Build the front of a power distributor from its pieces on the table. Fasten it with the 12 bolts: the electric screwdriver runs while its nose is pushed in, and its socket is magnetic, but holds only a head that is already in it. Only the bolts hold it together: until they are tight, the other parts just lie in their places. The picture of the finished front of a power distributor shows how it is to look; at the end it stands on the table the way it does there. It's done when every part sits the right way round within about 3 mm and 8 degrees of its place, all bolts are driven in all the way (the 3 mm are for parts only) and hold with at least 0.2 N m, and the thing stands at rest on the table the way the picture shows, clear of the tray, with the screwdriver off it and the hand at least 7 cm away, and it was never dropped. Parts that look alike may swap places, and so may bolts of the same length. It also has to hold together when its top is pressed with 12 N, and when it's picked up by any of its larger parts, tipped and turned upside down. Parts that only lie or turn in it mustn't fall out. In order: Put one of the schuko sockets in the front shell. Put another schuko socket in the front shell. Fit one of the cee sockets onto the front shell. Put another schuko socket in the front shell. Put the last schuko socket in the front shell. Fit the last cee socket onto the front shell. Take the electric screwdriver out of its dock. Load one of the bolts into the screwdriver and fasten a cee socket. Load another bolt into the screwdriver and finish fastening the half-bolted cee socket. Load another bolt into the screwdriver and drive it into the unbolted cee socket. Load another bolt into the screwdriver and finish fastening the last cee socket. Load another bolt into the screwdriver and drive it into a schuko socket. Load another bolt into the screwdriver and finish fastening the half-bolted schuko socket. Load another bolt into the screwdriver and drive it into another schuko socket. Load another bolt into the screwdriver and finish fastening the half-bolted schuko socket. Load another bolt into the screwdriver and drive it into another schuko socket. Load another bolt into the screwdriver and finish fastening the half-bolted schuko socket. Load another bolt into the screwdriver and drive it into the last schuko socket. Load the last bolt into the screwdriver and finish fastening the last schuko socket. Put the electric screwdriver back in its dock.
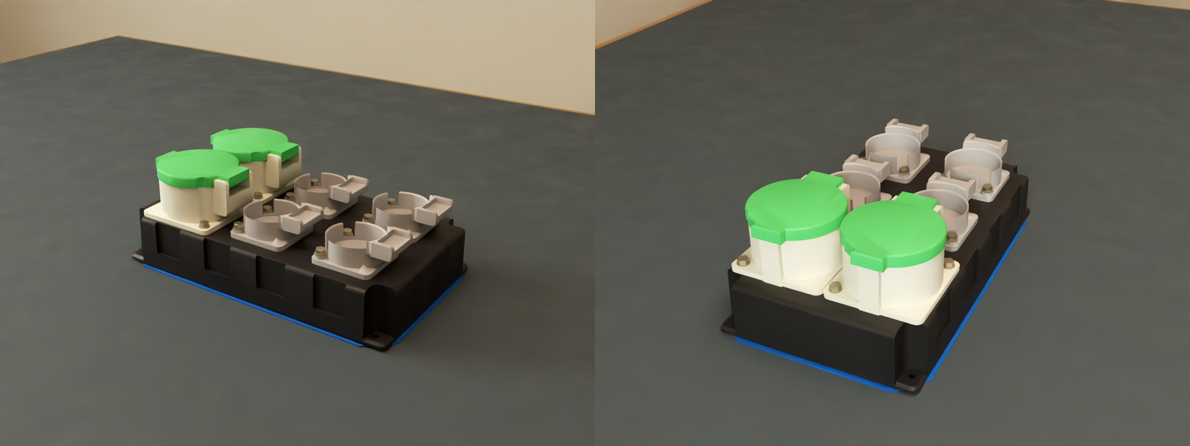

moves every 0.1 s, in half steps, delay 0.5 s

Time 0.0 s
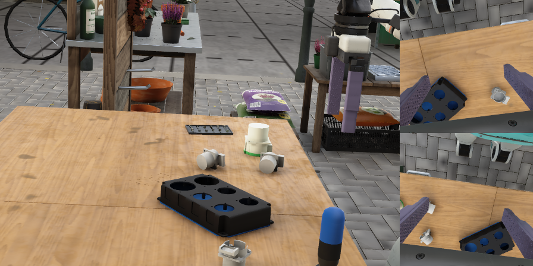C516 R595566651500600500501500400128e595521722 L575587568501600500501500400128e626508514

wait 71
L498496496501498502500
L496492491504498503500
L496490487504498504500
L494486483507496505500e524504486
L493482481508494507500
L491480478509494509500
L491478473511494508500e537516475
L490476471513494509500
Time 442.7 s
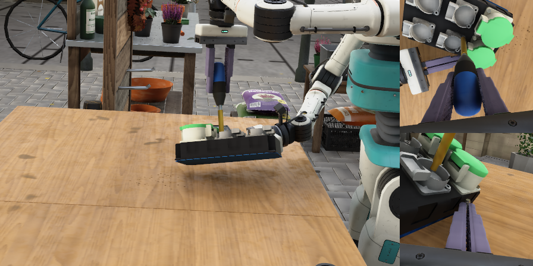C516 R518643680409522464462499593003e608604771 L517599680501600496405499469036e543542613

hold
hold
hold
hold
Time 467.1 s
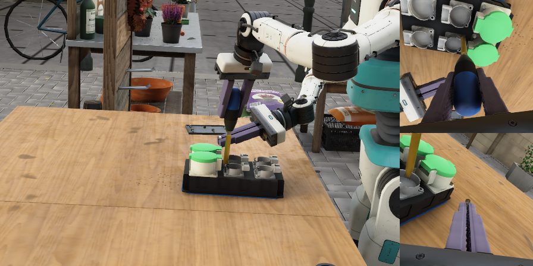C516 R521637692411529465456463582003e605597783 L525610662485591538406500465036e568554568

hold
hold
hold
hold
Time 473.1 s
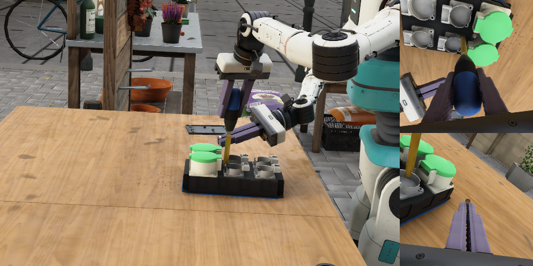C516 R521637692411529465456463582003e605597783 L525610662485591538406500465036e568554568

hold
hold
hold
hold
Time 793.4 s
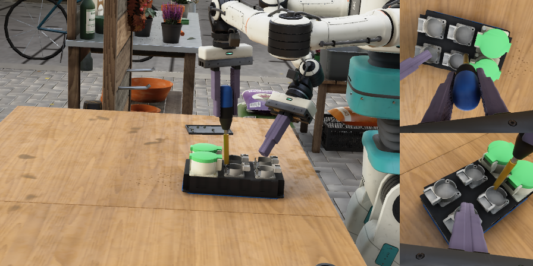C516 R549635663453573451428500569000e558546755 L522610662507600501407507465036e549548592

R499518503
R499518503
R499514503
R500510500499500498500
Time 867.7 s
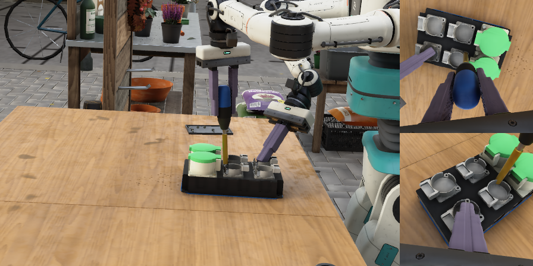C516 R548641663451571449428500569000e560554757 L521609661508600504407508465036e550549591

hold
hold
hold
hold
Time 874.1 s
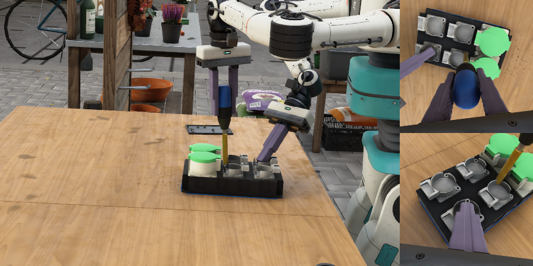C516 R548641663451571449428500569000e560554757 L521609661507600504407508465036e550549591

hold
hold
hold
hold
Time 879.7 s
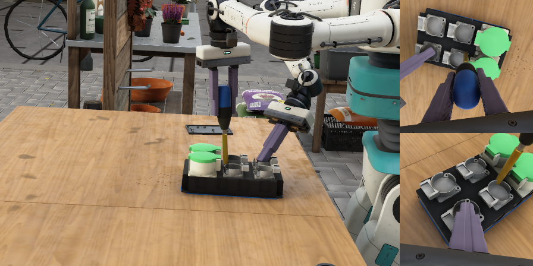C516 R548641663451571449428500569000e560554757 L521609662508600504407508465036e550549592

hold
hold
hold
hold
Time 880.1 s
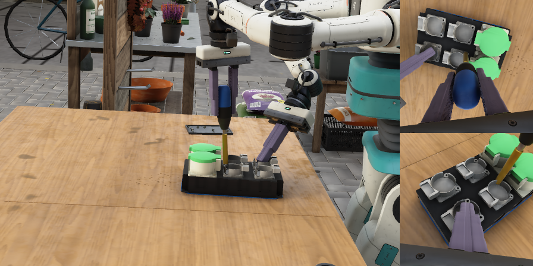C516 R548641663451571449428500569000e560554757 L521609661508600504407508465036e550549592

hold
hold
hold
L501490497500500496500
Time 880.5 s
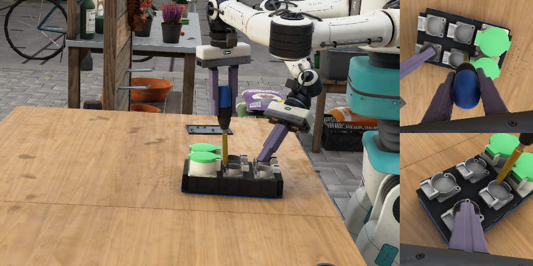C516 R548641663451571449428500569000e560554757 L521609662508600504407508465036e550549592

L501494497501498497500
hold
hold
hold
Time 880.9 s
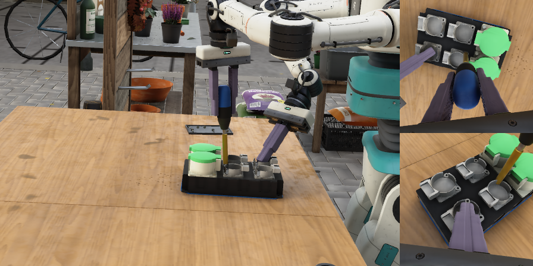C516 R548641663451571449428500569000e560554757 L521609662508600504407508465036e550549592

hold
hold
L499496498
hold
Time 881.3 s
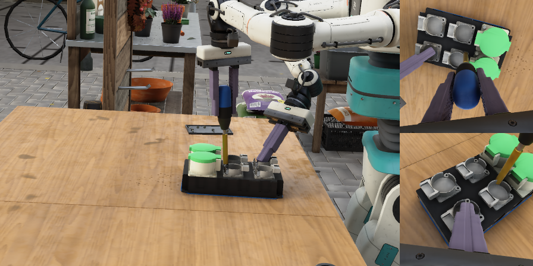C516 R548641663451571449428500569000e560554757 L521609661507600504407508464036e550549591

hold
hold
hold
hold
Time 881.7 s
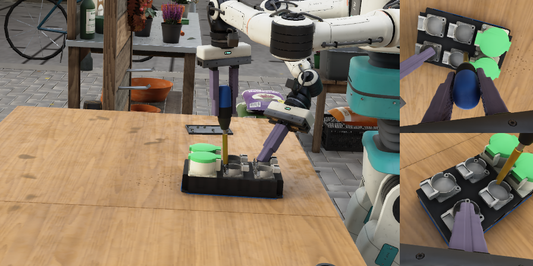C516 R548641663451571449428500569000e560554757 L521609661507600504407508464036e550549591

hold
hold
hold
hold
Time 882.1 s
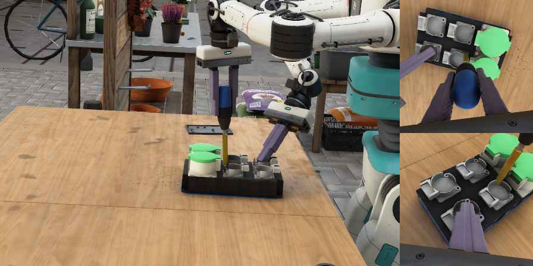C516 R548641663451571449428500569000e560554757 L521609661507600504407508464036e550549591

hold
hold
hold
hold
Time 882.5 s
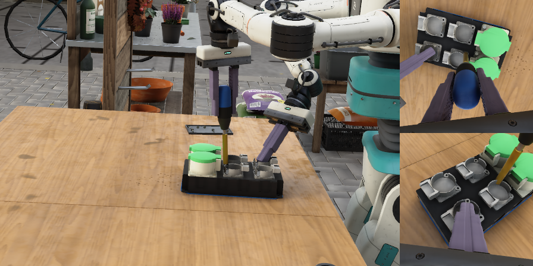C516 R548641663451571449428500569000e560554757 L521609661507600504407508464036e550549591

hold
hold
hold
hold
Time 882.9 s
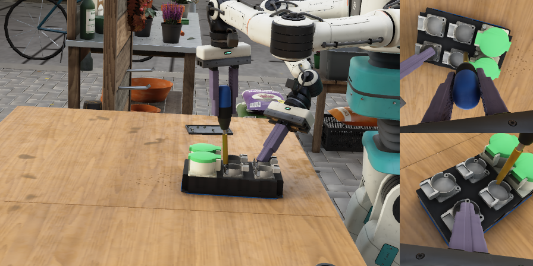C516 R548641663451571449428500569000e560554757 L521609661507600504407508464036e550549591

hold
hold
hold
hold
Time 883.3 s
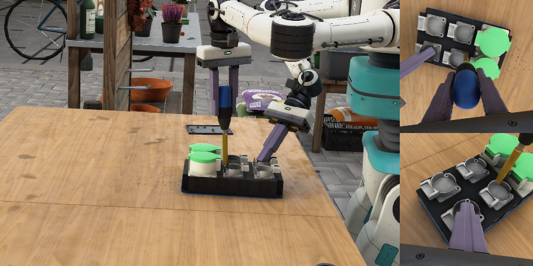C516 R548641663451571449428500569000e560554757 L521609661507600504407508464036e550549591

hold
hold
hold
hold
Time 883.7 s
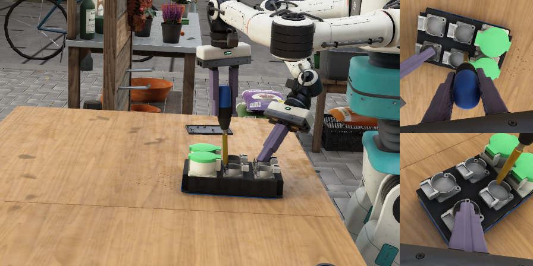C516 R548641663451571449428500569000e560554757 L521609661507600504407508464036e550549591

hold
hold
hold
hold
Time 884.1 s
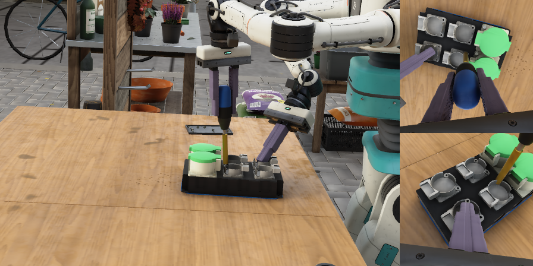C516 R548641663451571449428500569000e560554757 L521609661507600504407508464036e550549591

hold
hold
hold
hold
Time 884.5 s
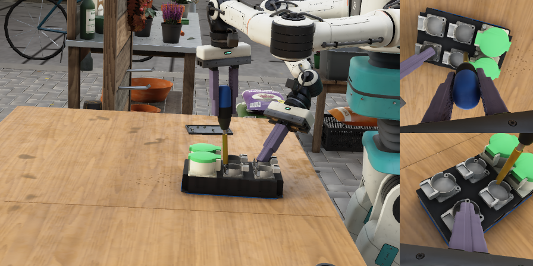C516 R548641663451571449428500569000e560554757 L521609661507600504407508464036e550549591

hold
hold
L502496499500500500500
L504496498501500502500
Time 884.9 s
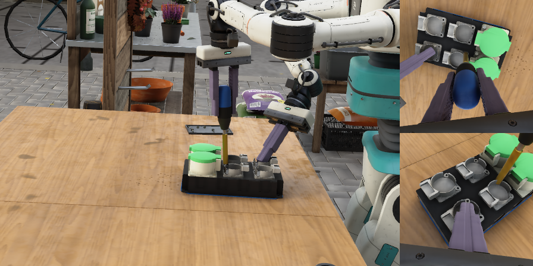C516 R548641663451571449428500569000e560554757 L521609661507600504407508464036e550549591

L505496497502500504500
L507496496503500505500
L507496496503500505500
L506496499501502506500
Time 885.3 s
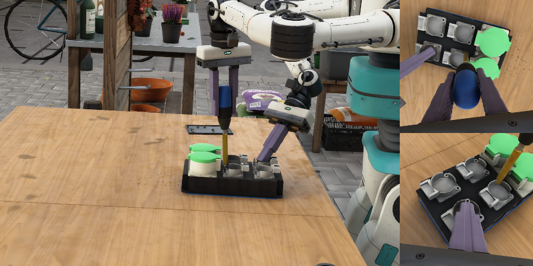C516 R548641663451571449428500569000e560554757 L521609661507600504407508464036e550549591

L506496499501502506500
hold
hold
hold
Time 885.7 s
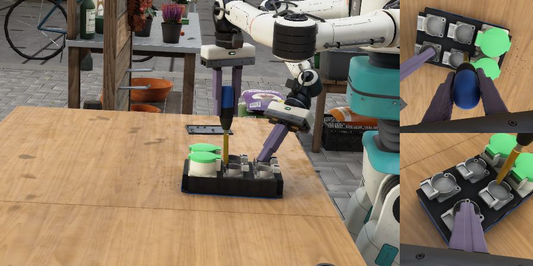C516 R548641663451571449428500569000e560554757 L523609661503600505407505464036e551549588

hold
hold
hold
hold
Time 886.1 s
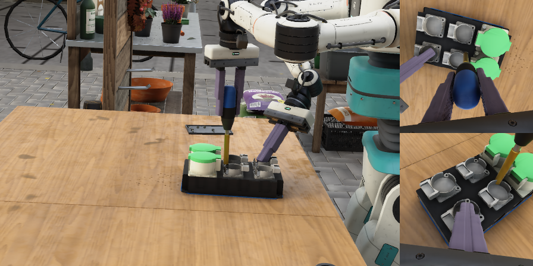C516 R548641663451571449428500569000e560554757 L524609661501600506407503464036e552549587

hold
hold
hold
hold
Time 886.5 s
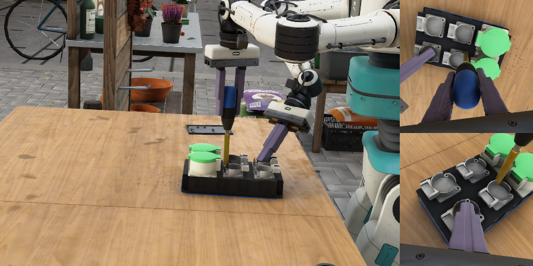C516 R548641663451571449428500569000e560554757 L524609661500600506407503465036e552549587

hold
hold
hold
hold
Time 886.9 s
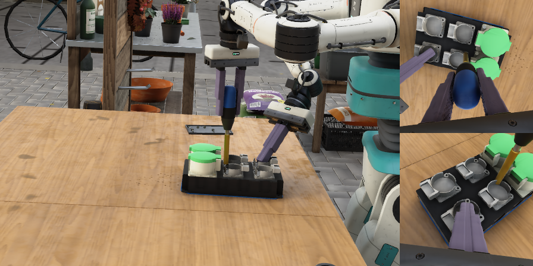C516 R548641663451571449428500569000e560554757 L524609661500600506407503465036e552549587

hold
hold
hold
hold
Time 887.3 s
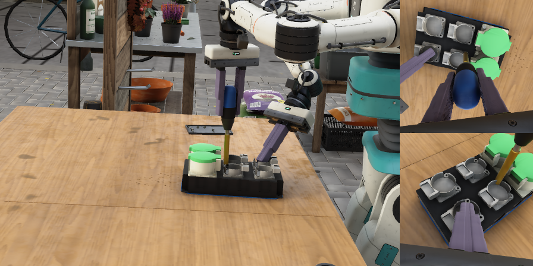C516 R548641663451571449428500569000e560554757 L524609661500600506407503465036e552549587

hold
hold
hold
hold
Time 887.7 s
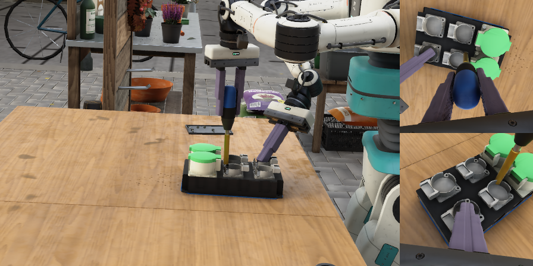C516 R548641663451571449428500569000e560554757 L524609661500600506407503465036e552549587

hold
hold
hold
hold
